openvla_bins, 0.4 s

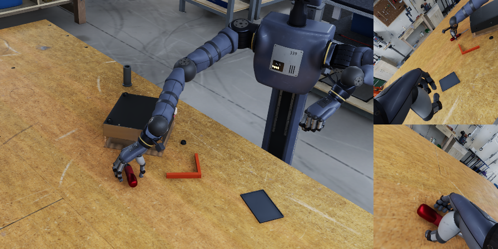R -207 190 1750, -5 86 51, -95 12 -29, 61, tips 15 9 124, 21 85 125, 4 85 125, -13 86 122, -28 87 109. L 422 22 1607, -7 83 55, 90 -19 39, 2, tips 18 -34 106, 18 -60 108, 7 -43 75, -10 -40 66, -21 -39 59. Base. Camera 1152, 6 -83 -55

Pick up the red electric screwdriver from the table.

128 128 128 128 128 128 121 128 132 128 128 123 128 128 123 128 128 123 128 128 123 128 128 128 128 128 128 128 6 128 128 128 128 128 128 128 128 128 128 128 128 128 128 128 128 128 128
